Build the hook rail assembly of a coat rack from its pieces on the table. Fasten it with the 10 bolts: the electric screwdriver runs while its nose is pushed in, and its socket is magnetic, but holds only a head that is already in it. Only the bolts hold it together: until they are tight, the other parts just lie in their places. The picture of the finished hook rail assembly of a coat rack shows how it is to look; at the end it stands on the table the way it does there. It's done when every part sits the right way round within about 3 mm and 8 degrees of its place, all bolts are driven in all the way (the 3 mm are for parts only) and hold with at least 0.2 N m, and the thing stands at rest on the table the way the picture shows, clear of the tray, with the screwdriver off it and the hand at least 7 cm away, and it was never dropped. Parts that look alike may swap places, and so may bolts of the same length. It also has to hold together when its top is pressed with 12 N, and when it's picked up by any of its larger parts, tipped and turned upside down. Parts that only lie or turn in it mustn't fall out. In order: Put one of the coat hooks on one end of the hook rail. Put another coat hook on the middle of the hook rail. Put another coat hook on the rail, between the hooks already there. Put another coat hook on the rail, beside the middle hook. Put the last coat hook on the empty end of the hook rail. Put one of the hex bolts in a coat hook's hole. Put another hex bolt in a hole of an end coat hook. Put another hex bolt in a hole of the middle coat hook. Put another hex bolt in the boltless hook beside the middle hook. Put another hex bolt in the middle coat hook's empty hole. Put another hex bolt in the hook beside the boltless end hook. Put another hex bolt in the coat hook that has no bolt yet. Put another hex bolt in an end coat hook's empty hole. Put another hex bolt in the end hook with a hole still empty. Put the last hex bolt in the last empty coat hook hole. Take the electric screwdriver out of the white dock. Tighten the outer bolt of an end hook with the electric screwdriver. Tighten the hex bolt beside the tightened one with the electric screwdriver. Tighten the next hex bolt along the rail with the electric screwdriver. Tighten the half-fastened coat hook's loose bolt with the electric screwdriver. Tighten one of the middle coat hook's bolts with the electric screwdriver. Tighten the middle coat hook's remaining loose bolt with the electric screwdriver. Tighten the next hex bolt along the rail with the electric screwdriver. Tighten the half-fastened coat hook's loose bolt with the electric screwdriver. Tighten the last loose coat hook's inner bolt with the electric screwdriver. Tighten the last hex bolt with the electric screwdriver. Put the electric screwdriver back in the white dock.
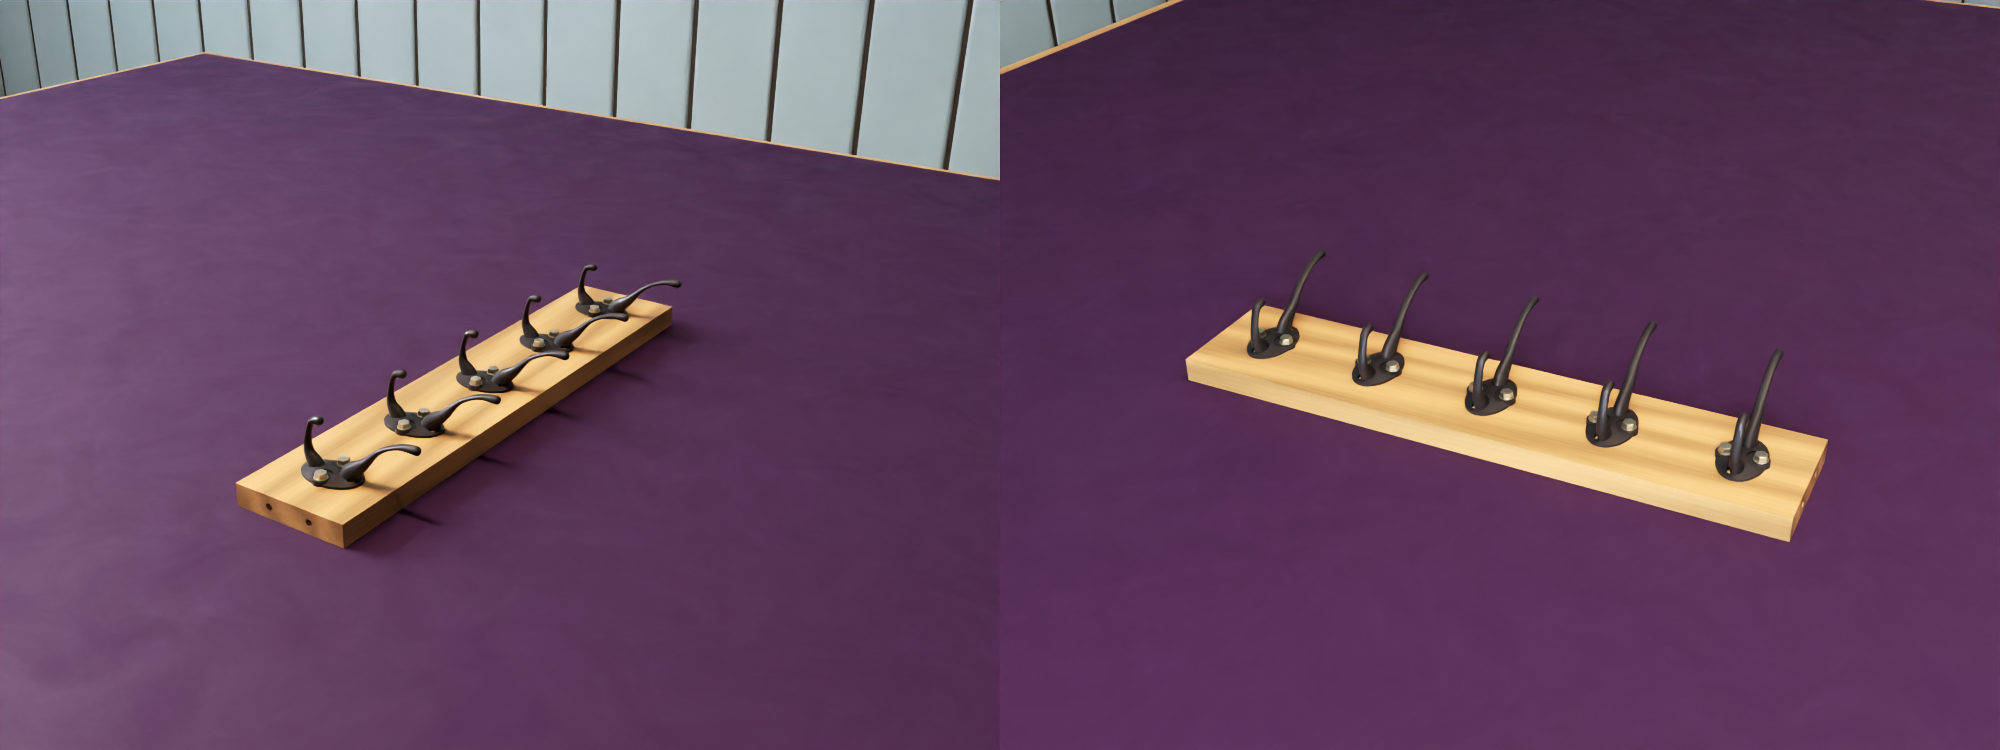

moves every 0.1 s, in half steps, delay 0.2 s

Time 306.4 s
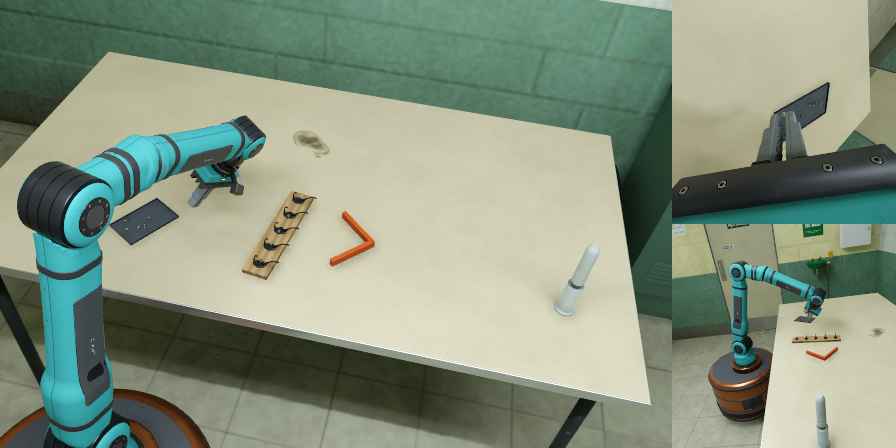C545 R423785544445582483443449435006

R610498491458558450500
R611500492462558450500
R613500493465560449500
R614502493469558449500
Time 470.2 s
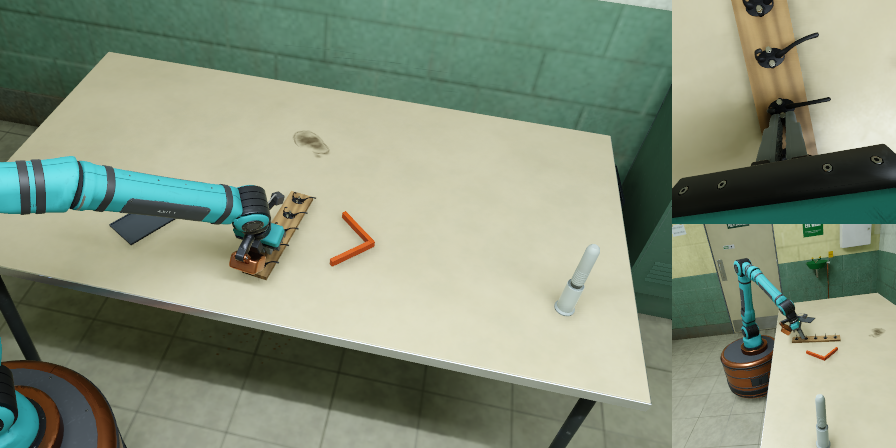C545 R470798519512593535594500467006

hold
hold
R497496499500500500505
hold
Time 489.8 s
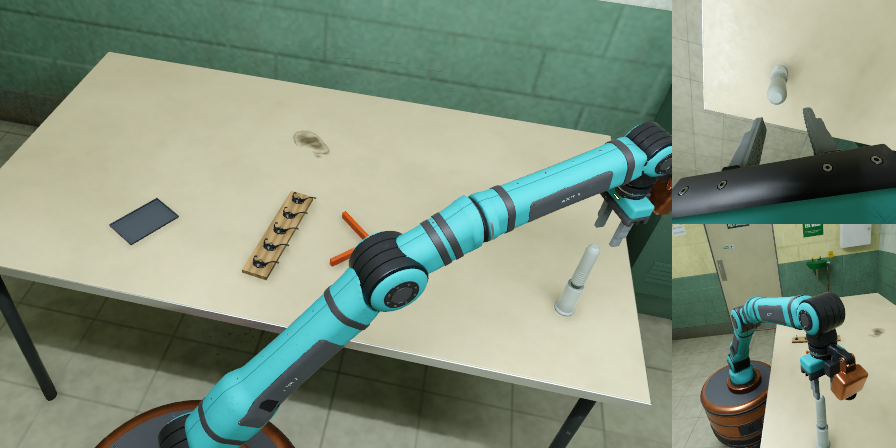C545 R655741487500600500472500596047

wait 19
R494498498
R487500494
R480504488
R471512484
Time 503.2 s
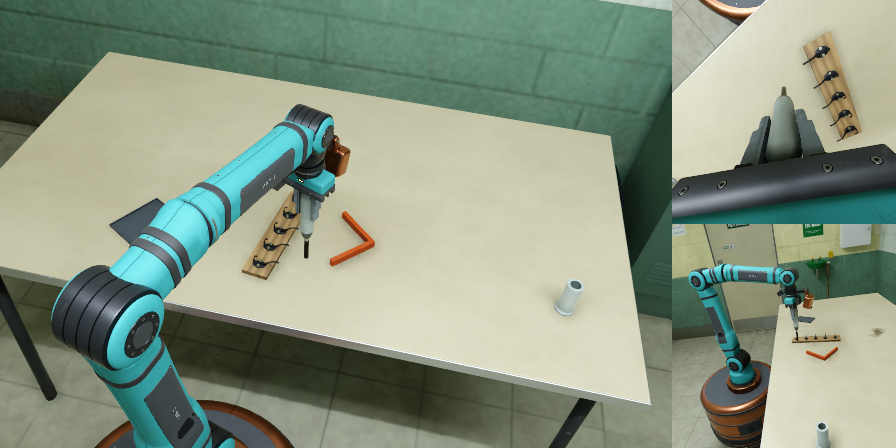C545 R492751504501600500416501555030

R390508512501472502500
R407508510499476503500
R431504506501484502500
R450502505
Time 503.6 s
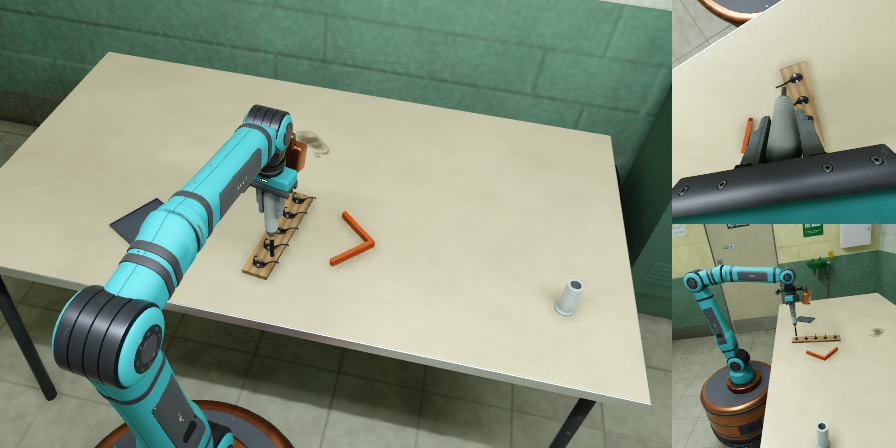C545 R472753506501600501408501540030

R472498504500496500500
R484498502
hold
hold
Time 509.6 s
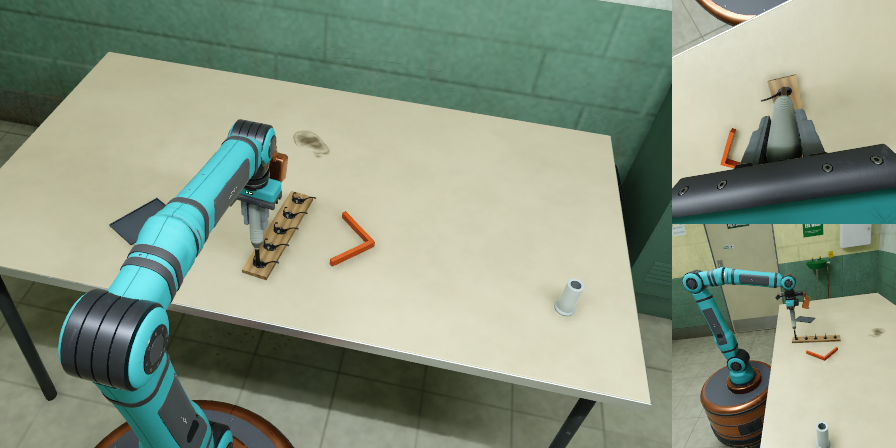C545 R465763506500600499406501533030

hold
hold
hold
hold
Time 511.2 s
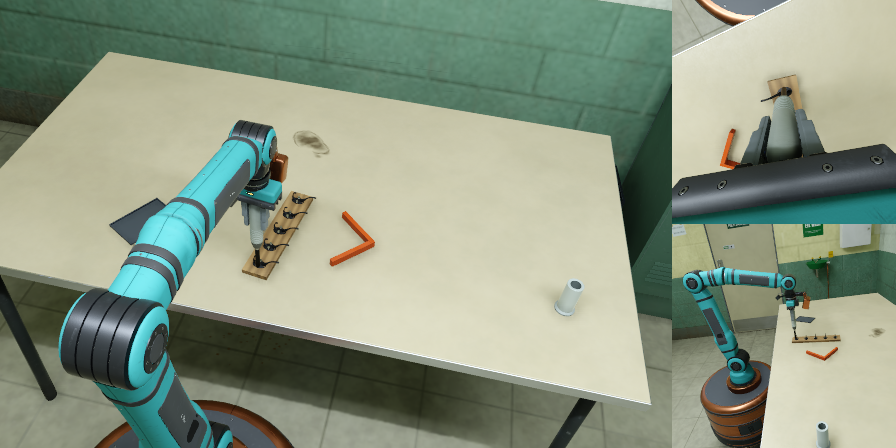C545 R465763506500600499406500533030

hold
hold
hold
hold
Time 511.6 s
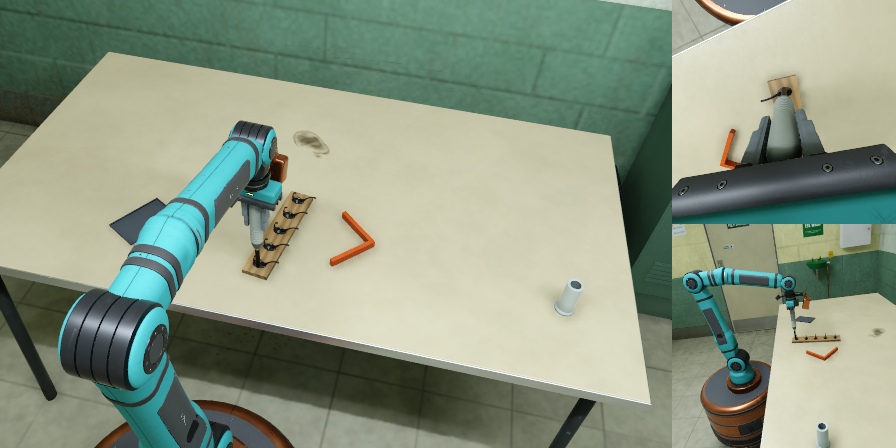C545 R465764506500600500406500533030

hold
hold
hold
hold
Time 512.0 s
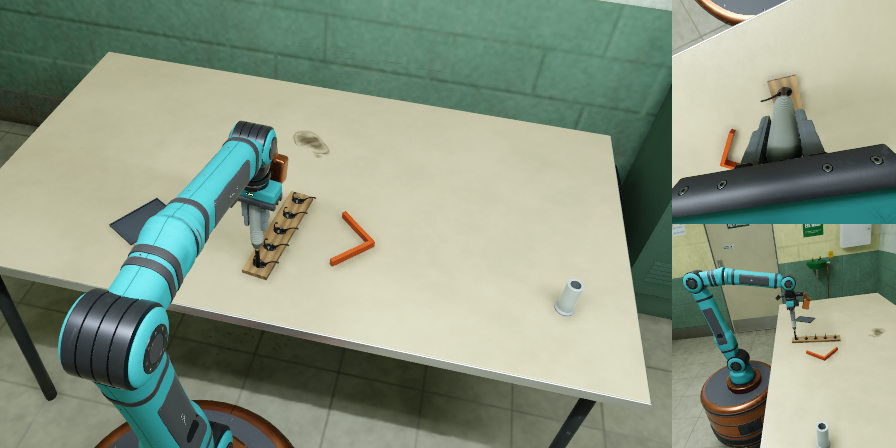C545 R465764506500600499406500533030

hold
hold
hold
hold
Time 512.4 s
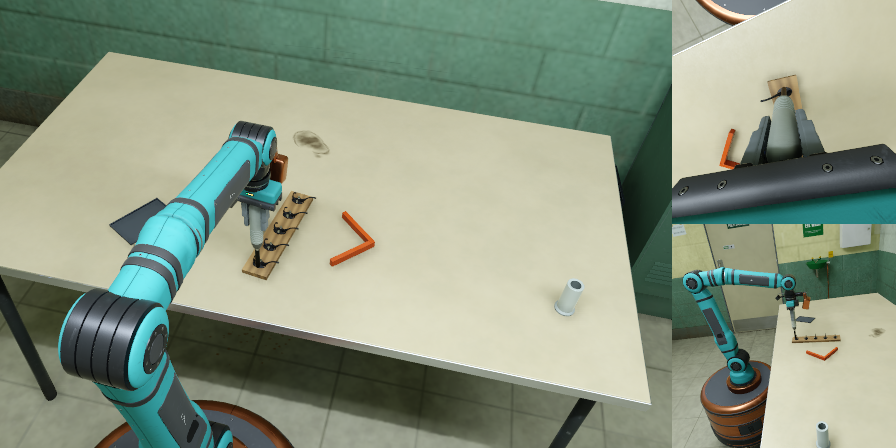C545 R465764506500600500405500533030

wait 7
R500502500
R500500500
R500496500
R499496498
hold
R499500498
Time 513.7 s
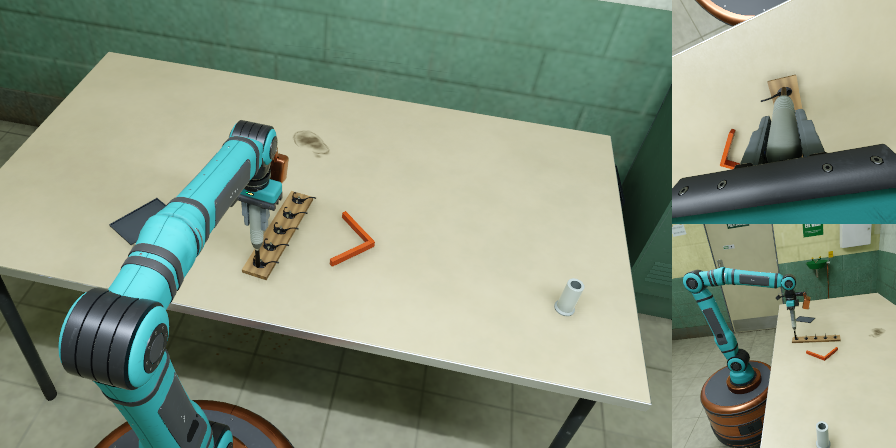C545 R465763506500600499405500533030

R499506498
R500508500
R498512501
R498512501
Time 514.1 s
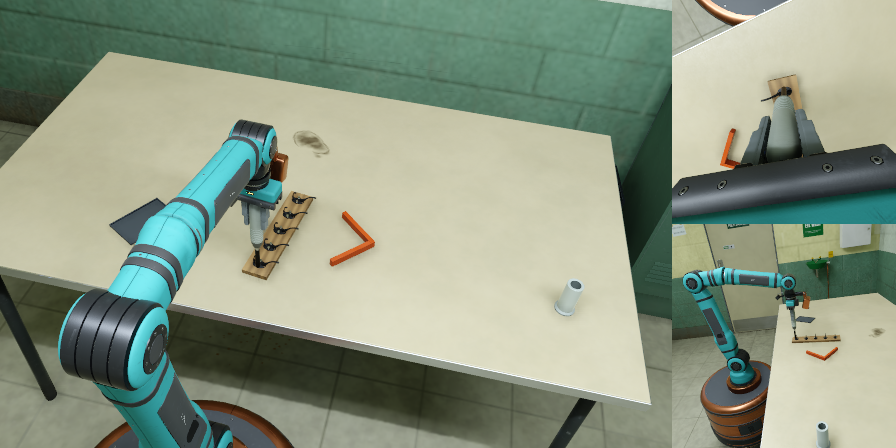C545 R465763506500600499406500533030

hold
hold
hold
hold
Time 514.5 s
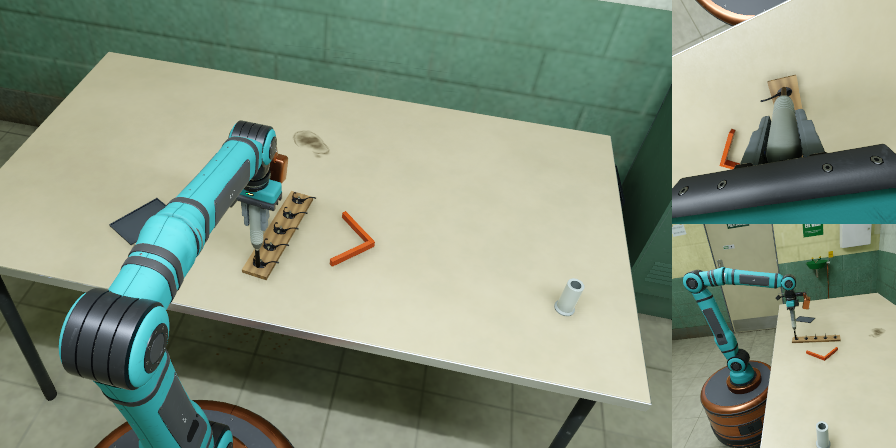C545 R465764506500600499406501533030

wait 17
R497504499
R497498497
R497494492506500500500
R495494485512500498500
R490498472521500495500
R486502460528500490500
R480506450538500487500
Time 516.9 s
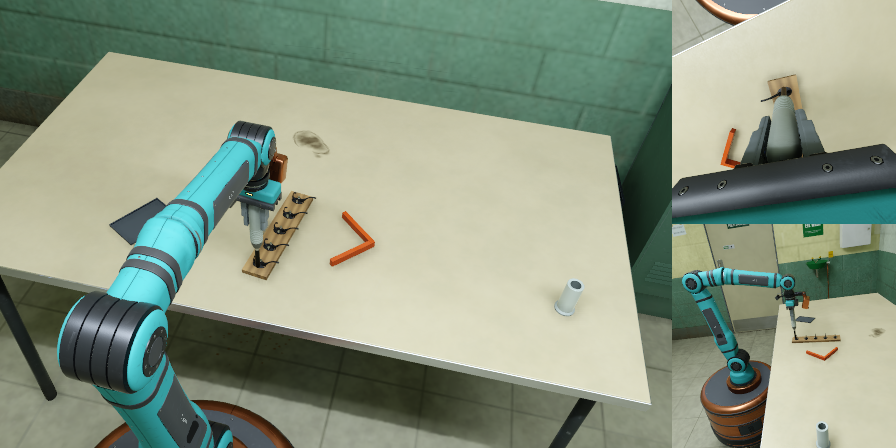C545 R465763506501600501406500533030

R478506444541500485500
R478508444540500486500
R480510450535500490500
R485506463525500493500
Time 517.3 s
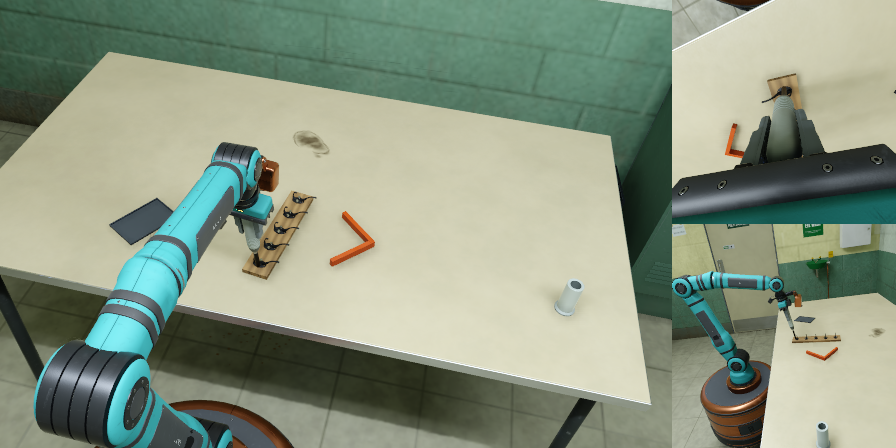C545 R463763499508597521406501533030

R492502477515500495500
R498494494506500498500
R503484503500500500500
R504474511492500503500
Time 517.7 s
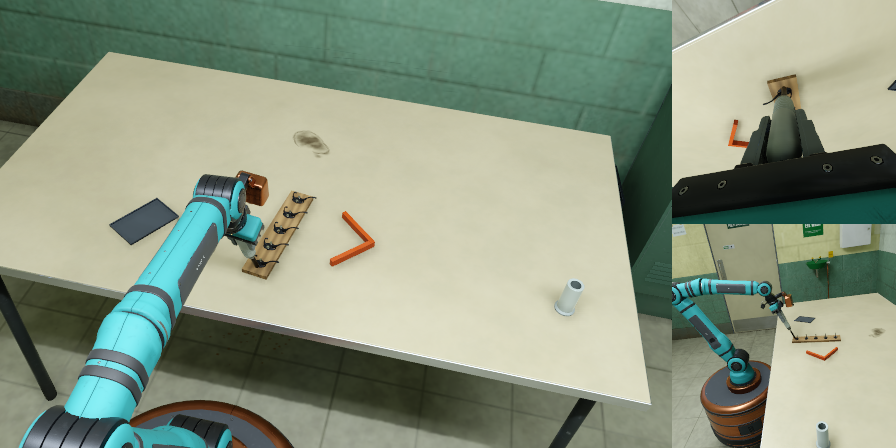C545 R460765493513592537406500533030

R507468519485500505500
R508462529476500509500
R511458536470500511500
R514458544466500512500
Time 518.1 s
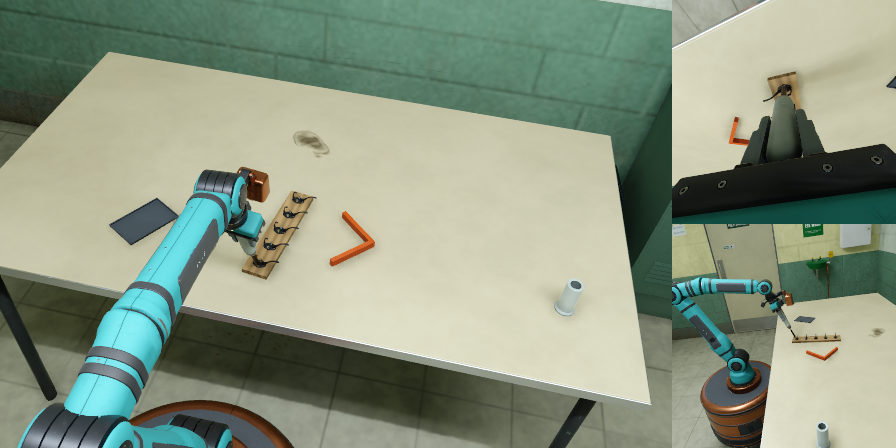C545 R461762494512593534406500533030

R515462548466500512500
R516470552468500511500
R519478553470500511500
R519488546476500509500
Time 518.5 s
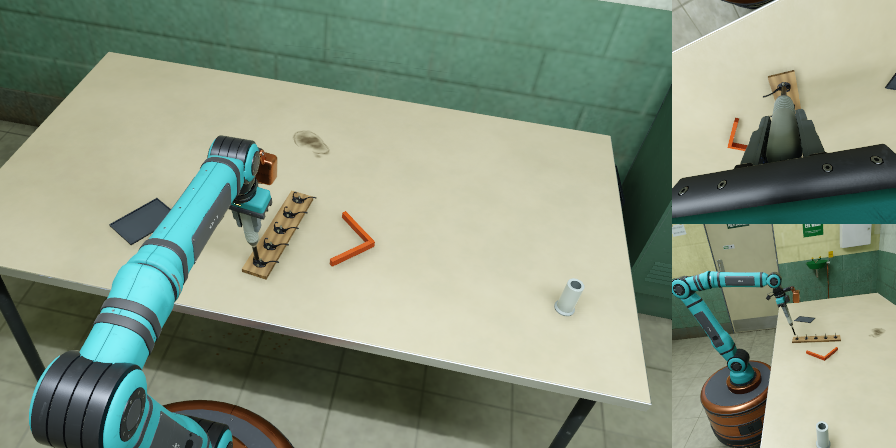C545 R463756500506598518406500533030

R516494539479500507500
R509498526
R505502515
hold
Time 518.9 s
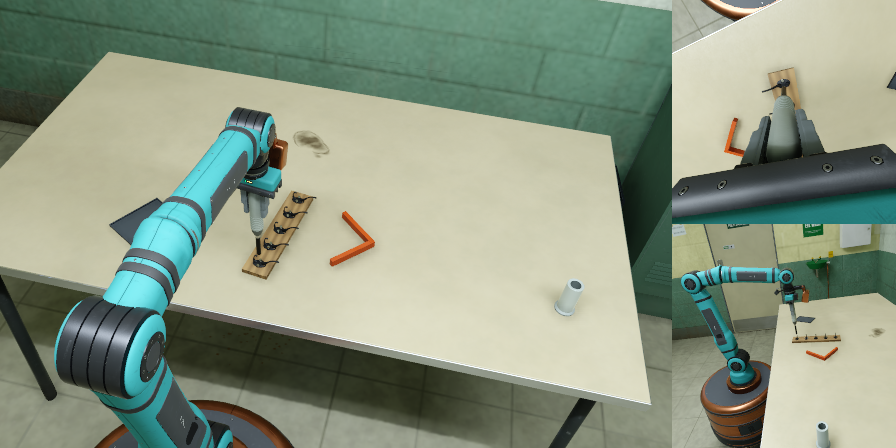C545 R466754508501600503406500533030

R501500502
hold
hold
hold
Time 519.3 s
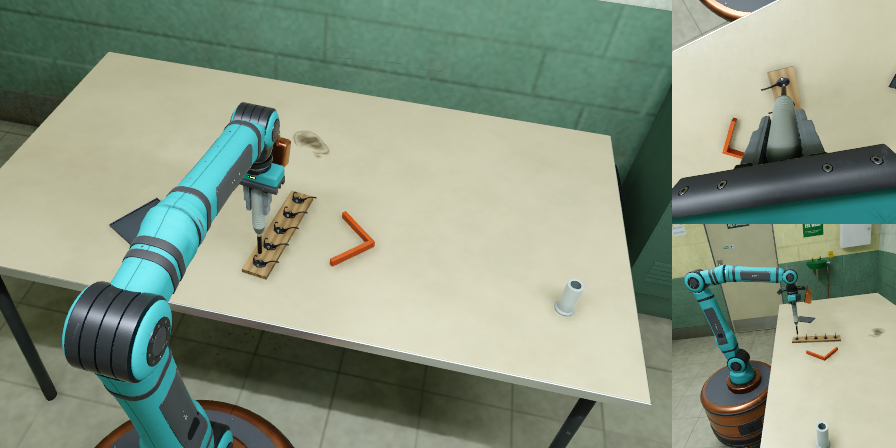C545 R467755510500600500406500533030

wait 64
R499498498
R499502498
R500510500497500499500
R500516500
R498520501
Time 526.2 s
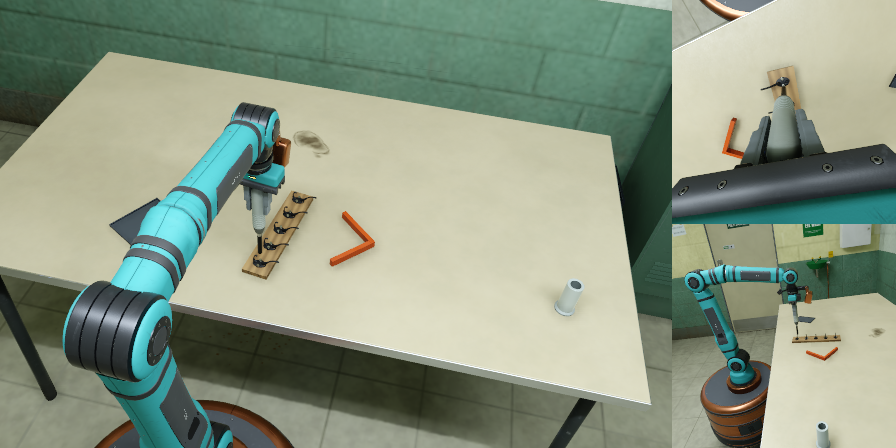C545 R467755510500600500406500533030

R498520501
R498518501
R498516501
R499514498
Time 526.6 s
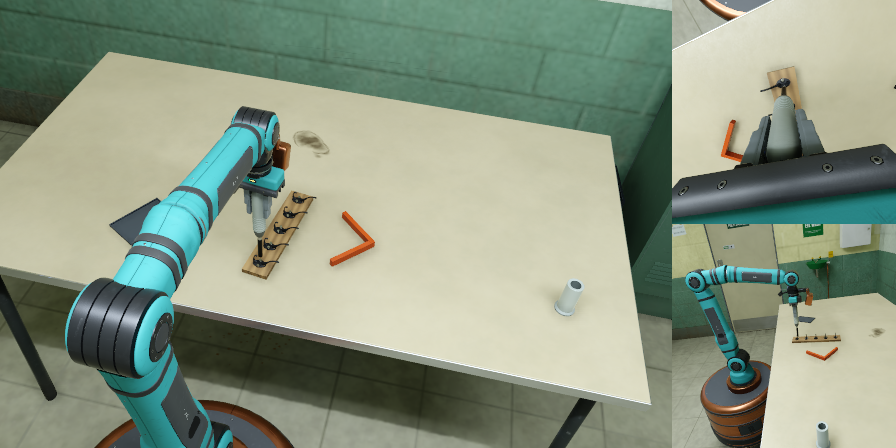C545 R467759510501600499406501533030

R499512498
R499512496
R499510496
R499512496
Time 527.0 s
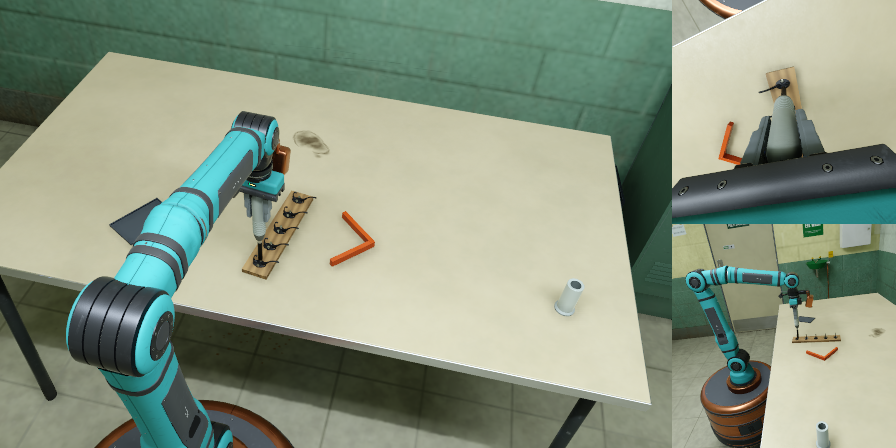C545 R466762511501600499406501533030

R499512496
R499512498
R499512498
R499512498
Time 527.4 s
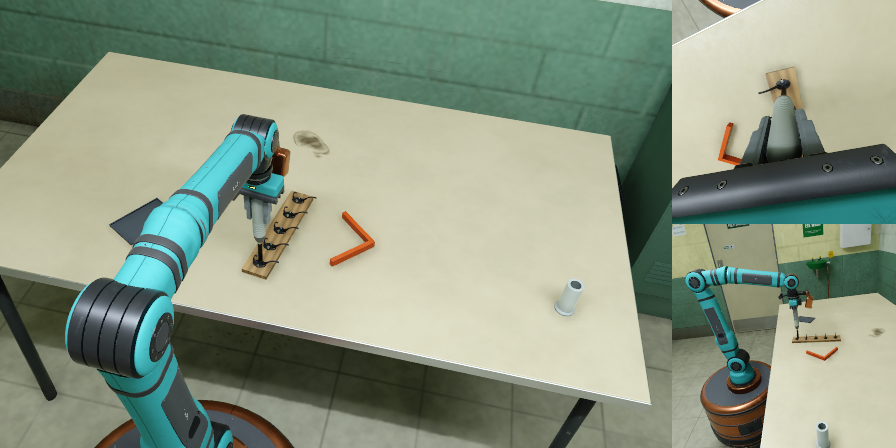C545 R466763510501600500406501533030

hold
R499514498
hold
hold
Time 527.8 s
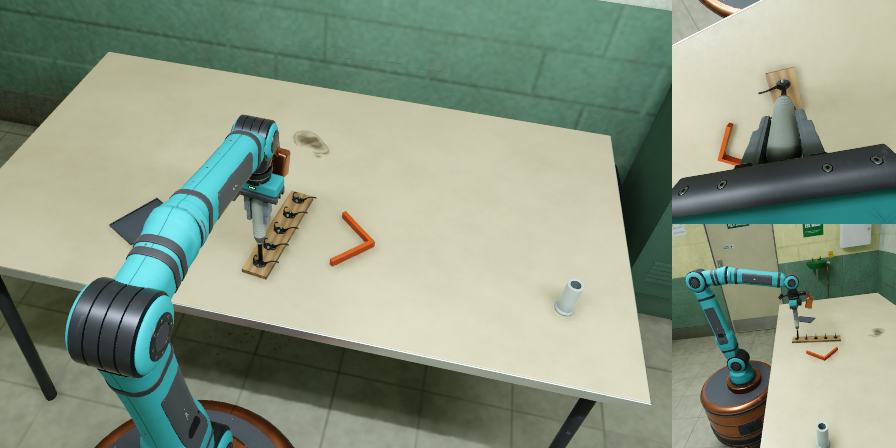C545 R466763511501600499406501533030

hold
hold
hold
hold
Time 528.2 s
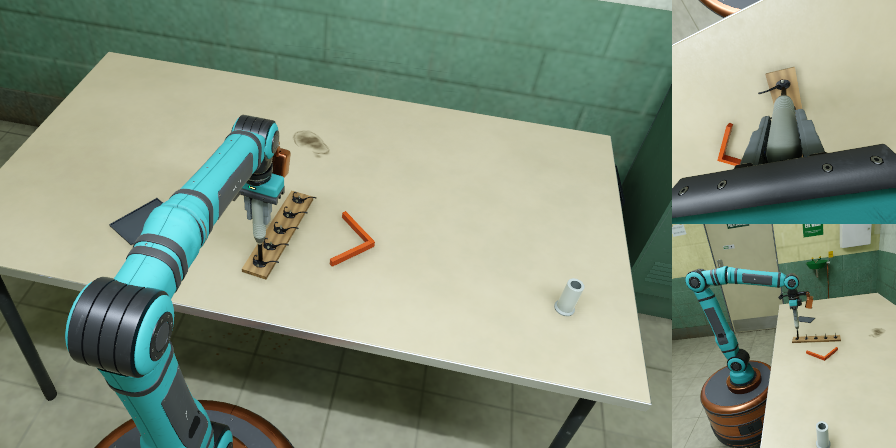C545 R467763511501600499406501533030

hold
hold
hold
hold
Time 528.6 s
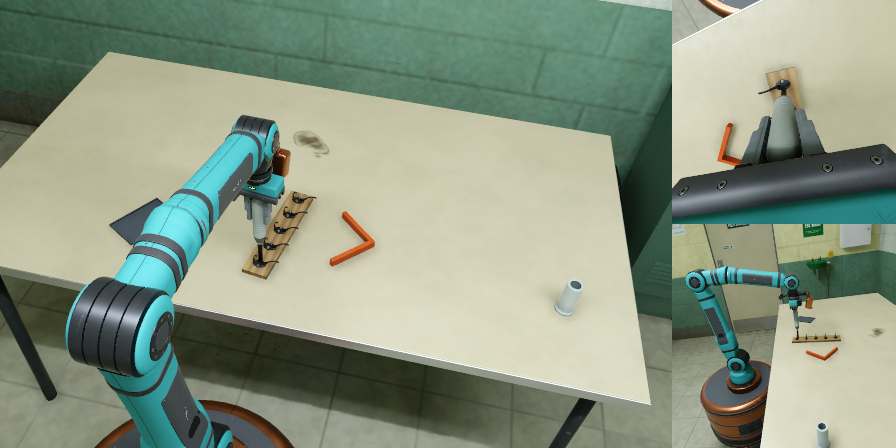C545 R467763511501600499406501533030

hold
hold
hold
hold
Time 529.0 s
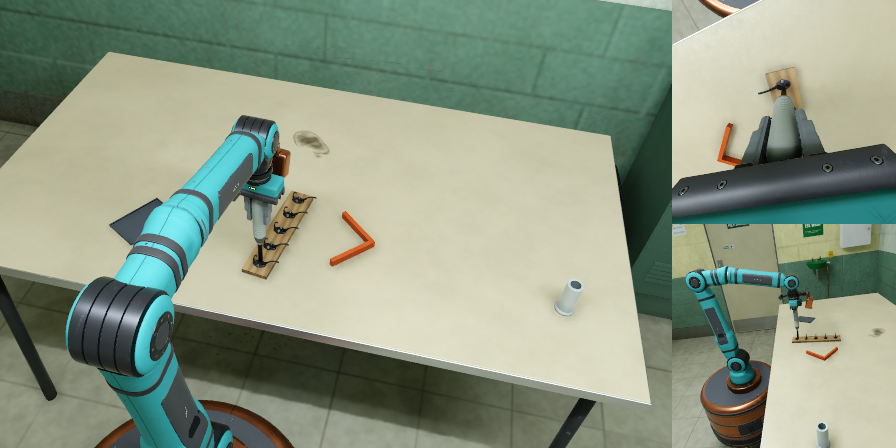C545 R467763511501600499406501533030

hold
hold
hold
hold
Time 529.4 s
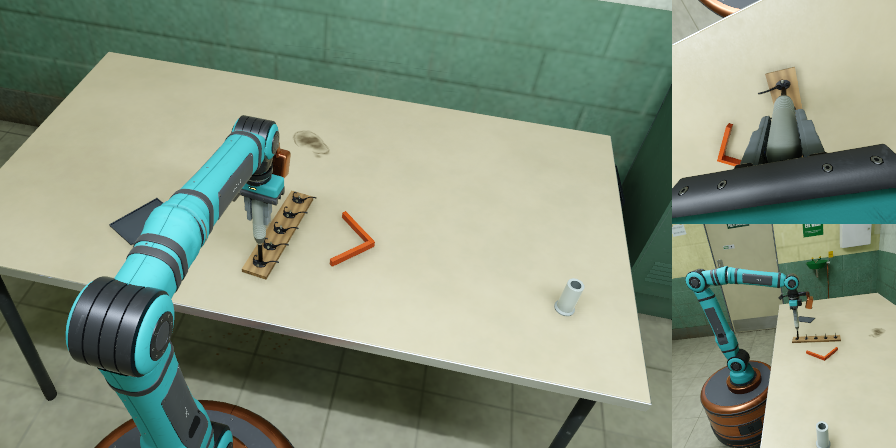C545 R467764511501600499406501533030

hold
hold
hold
hold
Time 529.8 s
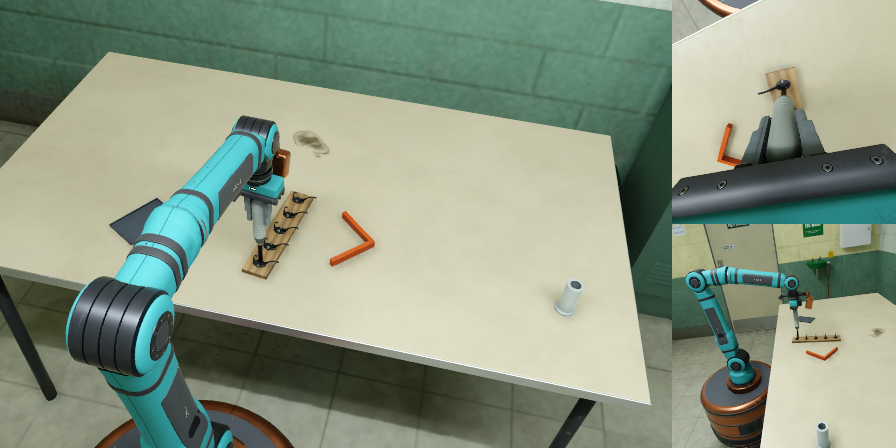C545 R467764511501600499406501533030

hold
hold
hold
hold
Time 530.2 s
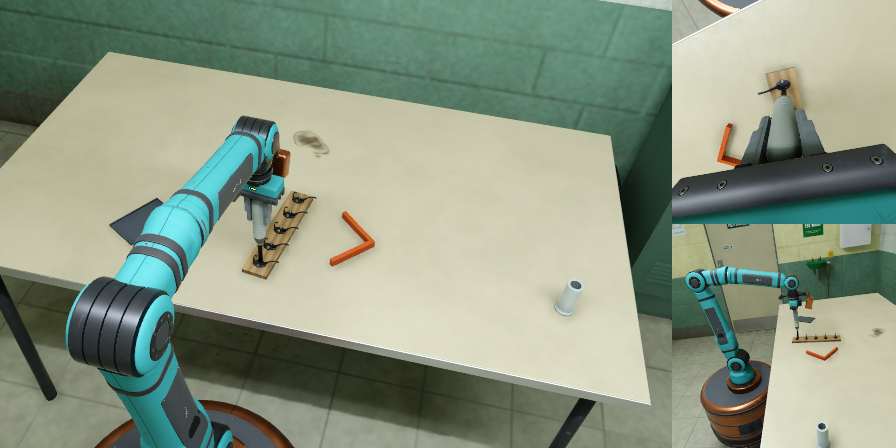C545 R467764511501600499406501533030

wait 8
R499506496
R499502498
R499498498
R499496498
R499496498
R499496498
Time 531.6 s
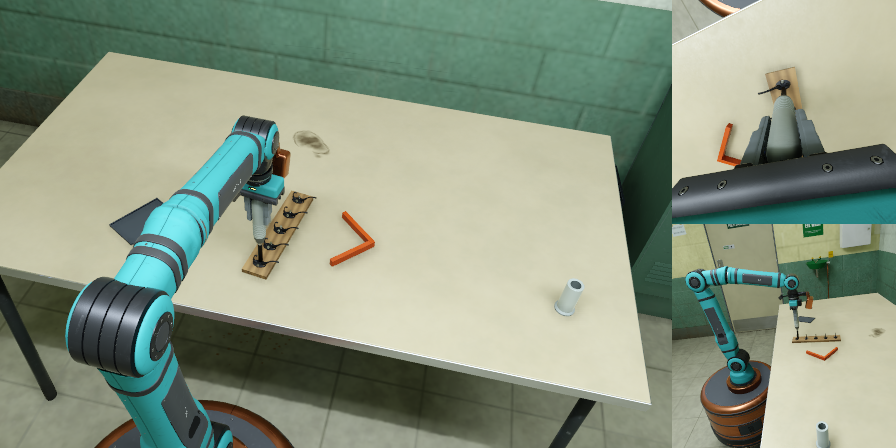C545 R467763511501600499406501533030

R499498498
R499504496
R499508496
R499510496
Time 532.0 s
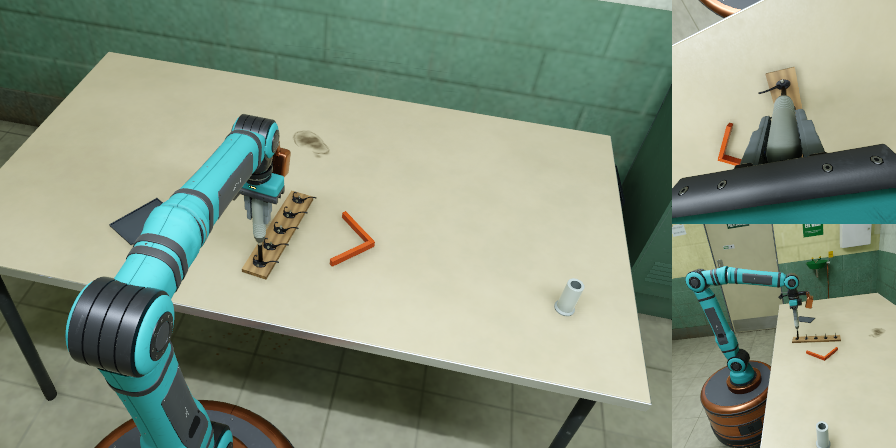C545 R467763511501600499406501533030

R499510496
R499510498
hold
R499508498
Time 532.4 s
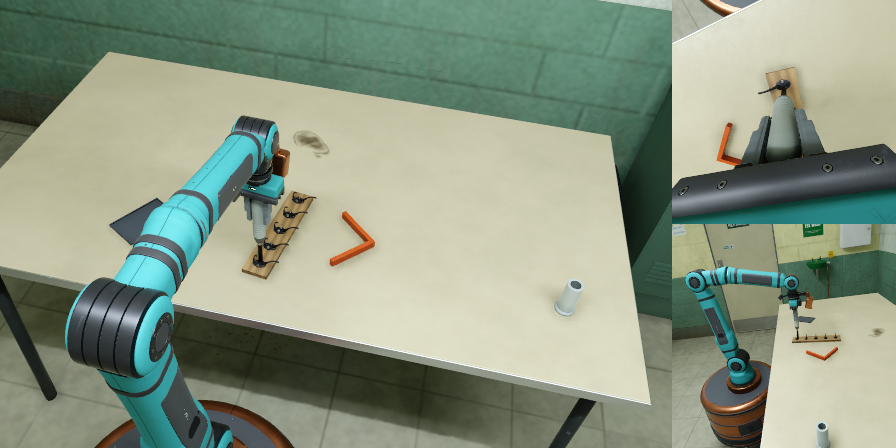C545 R466764510501600500405501532030

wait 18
R499506496
R499500496
R499494498
R501492504494500502500
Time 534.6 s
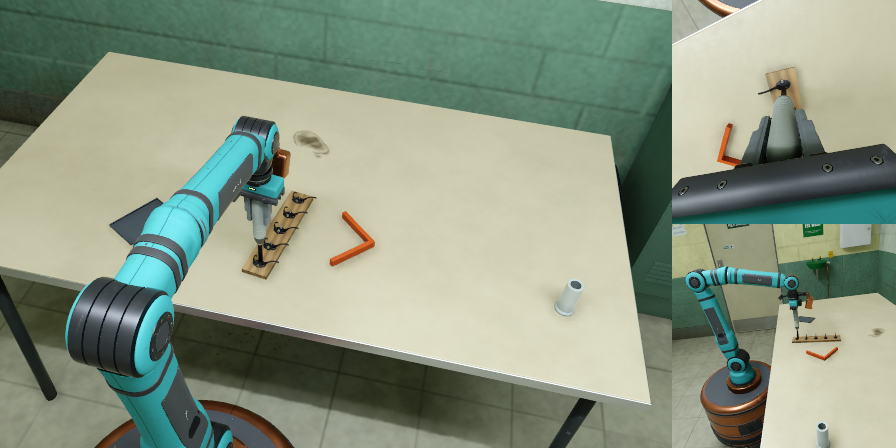C545 R467764510501600500406501533030

R505496513487500505500
R510500528477500508500
R514504540468500511500
R517508549460500514500
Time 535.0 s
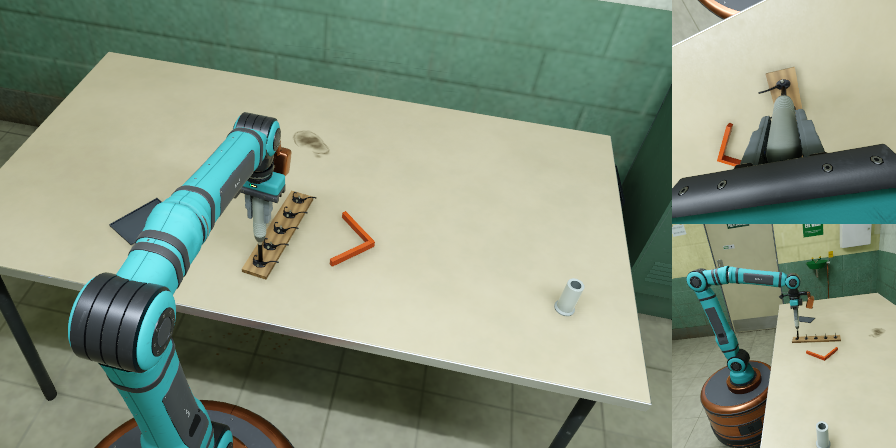C545 R467763512499600496406501533030

R519512555459500515500
R519514553461500516500
R516514545469500513500
R511508530480500509500
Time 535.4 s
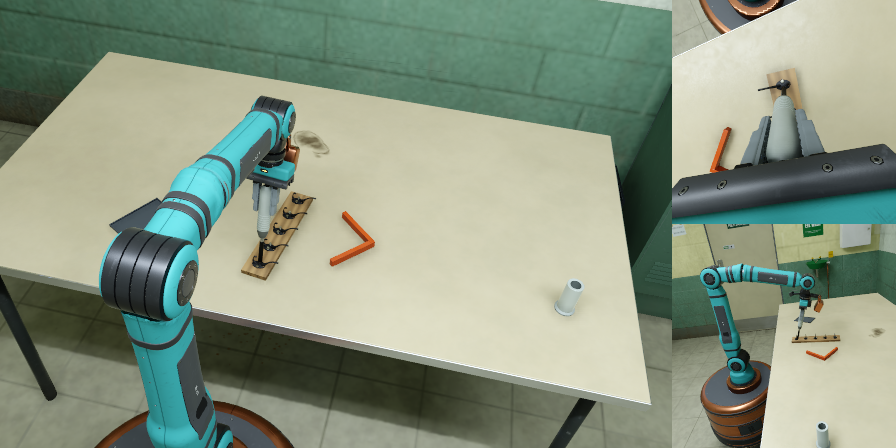C545 R470764519491596473405501532030

R505502515
R501490504
R498480494506500498500
R495470487509500497500
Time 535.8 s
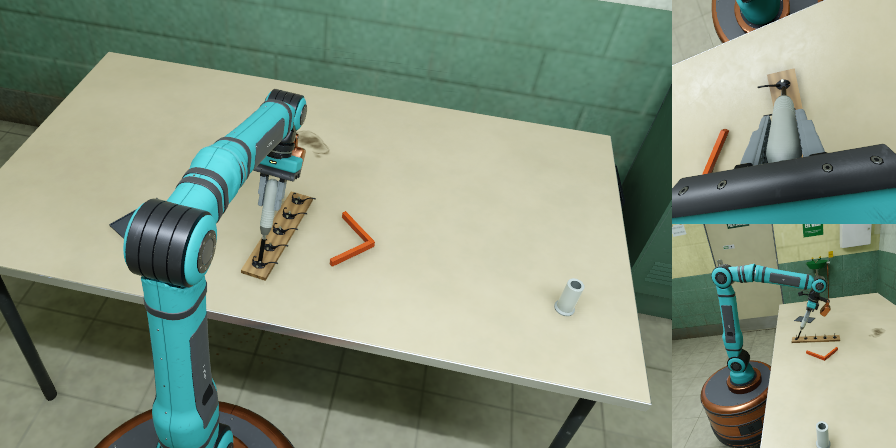C545 R471766524487591461405500532030

R495462480515500495500
R493454475521500493500
R493452475526500491500
R496456482532500489500
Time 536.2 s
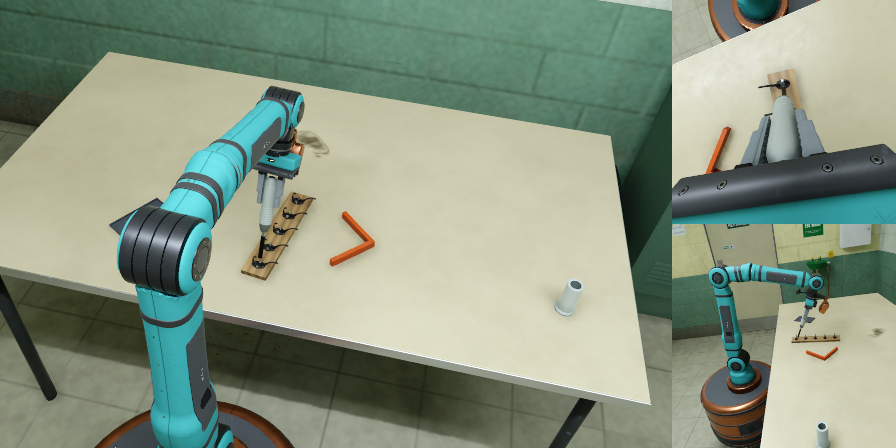C545 R471762522488593466405500532030

R499466490536500487500
R501476497536500487500
R500484500532500489500
R501490502528500490500
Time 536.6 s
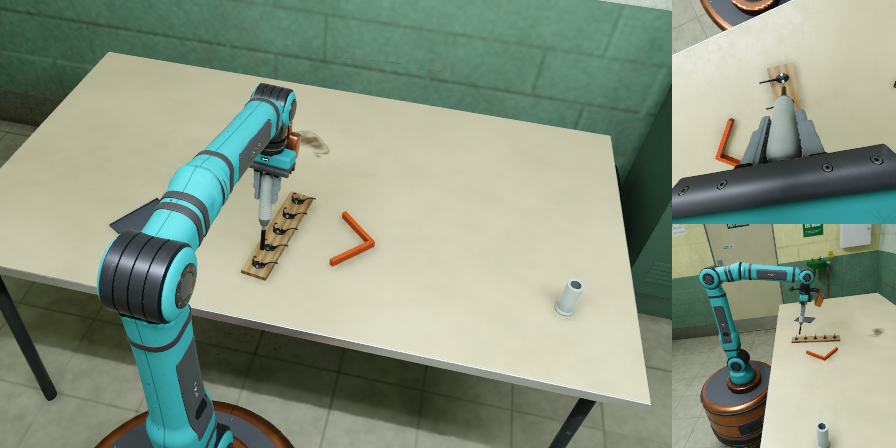C545 R470756520494598483405500532030

R501494502521500493500
R501498504513500495500
R501500504
hold
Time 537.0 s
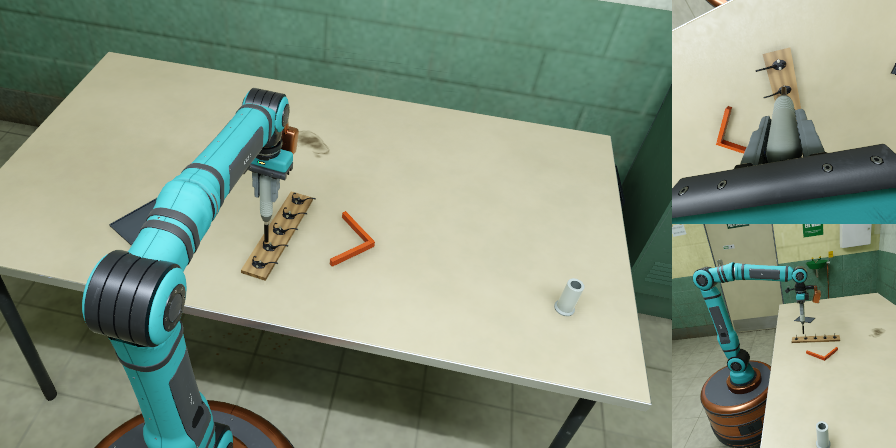C545 R470754520499600497405500532030

hold
hold
hold
hold
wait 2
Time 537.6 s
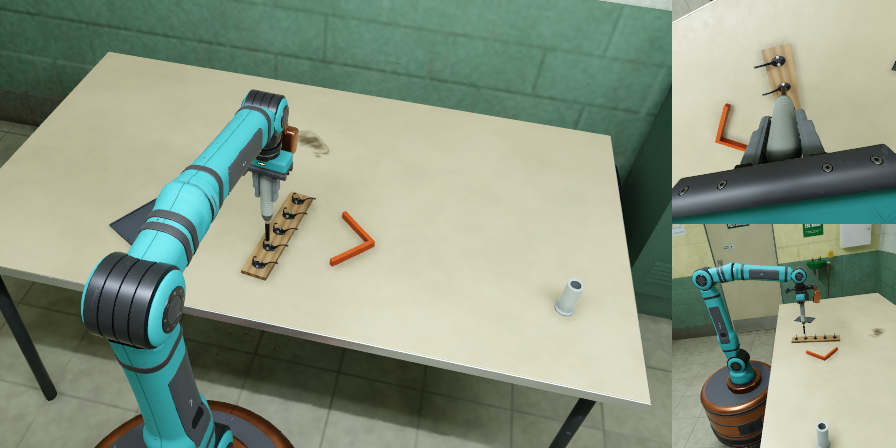C545 R470755521500600499405500532030

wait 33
R501498497502500499500
R498504494
R497510492
R497516492501500497500
R498520494
R499520498
R499518498
